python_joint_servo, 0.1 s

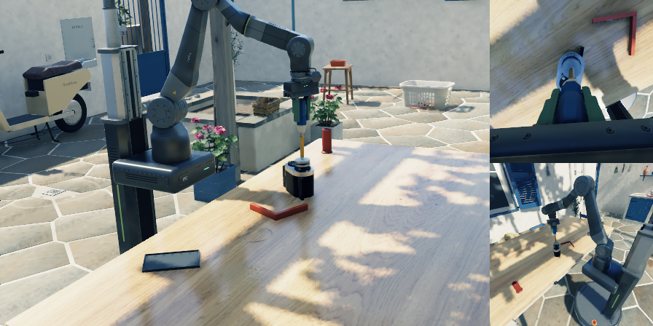R joints -16 32 79 0 69 41, 563 73 1028, 0 0 -100, -43 -90 0, 30. Torso joints 455. Base. Camera 1388 -1584 1441, -51 81 -29, 85 52 -5
arm.servo_j([-0.273, 0.555, 1.378, 0.000, 1.212, 0.723])
arm.gripper.move(0.030)
torso.move(0.455)
base.move(0.000, 0.000, 0.000)

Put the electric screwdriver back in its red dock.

arm.servo_j([-0.285, 0.527, 1.350, 0.001, 1.266, 0.734])
arm.gripper.move(0.020)
